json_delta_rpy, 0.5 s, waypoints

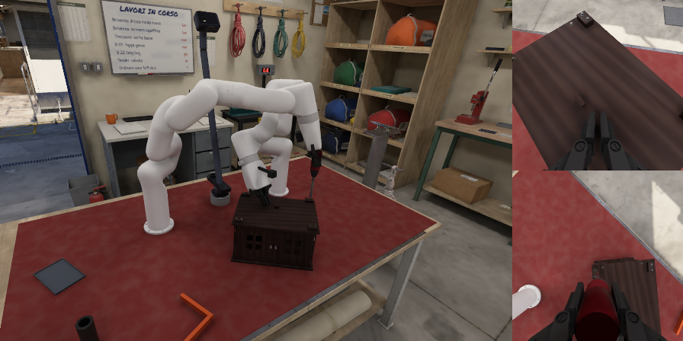R 442 184 371, 23 22 -95, 70 -71 0, 36. L 374 6 207, 58 10 -81, 18 -98 0, 7. Camera 1110 -556 762, -74 52 -42, 55 83 5

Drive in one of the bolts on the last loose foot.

{"right": {"position": {"x": -7.1, "y": 5.1, "z": 1.0}, "rotation": {"roll": 0.0, "pitch": 0.1, "yaw": -0.1}, "grip": 0.30}, "left": {"position": {"x": -0.2, "y": 0.0, "z": 0.0}, "grip": 0.10}}
